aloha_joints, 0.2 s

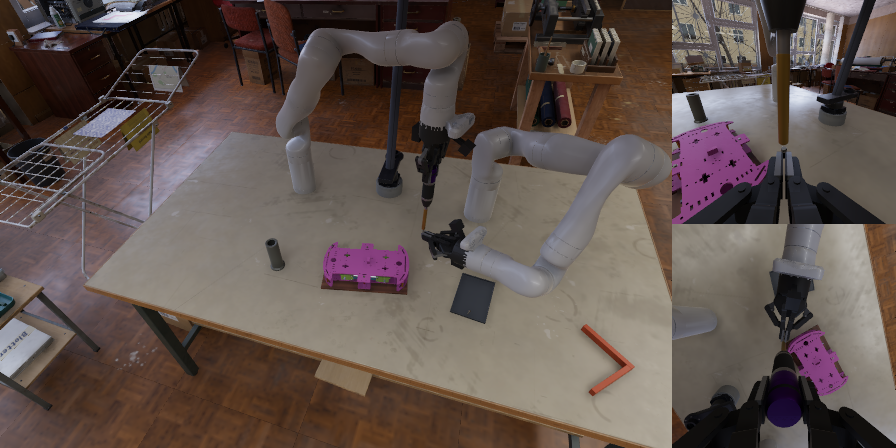R joints 49 43 -39 42 26 101 -5, 325 177 1113, 1 0 -100, 94 -34 1, 31. L joints -38 66 -33 104 -24 73 147, 336 197 888, -49 -84 -23, -87 50 0, 2. Camera 1136 250 1712, -66 -28 -69, -32 94 -8
[-0.668, 1.150, -0.574, 1.822, -0.422, 1.281, 2.559, 0.02, 0.858, 0.742, -0.689, 0.740, 0.460, 1.762, -0.090, 0.37]

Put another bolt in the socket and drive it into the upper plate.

[-0.668, 1.150, -0.574, 1.822, -0.422, 1.281, 2.559, 0.00, 0.853, 0.742, -0.689, 0.760, 0.458, 1.743, -0.095, 0.17]
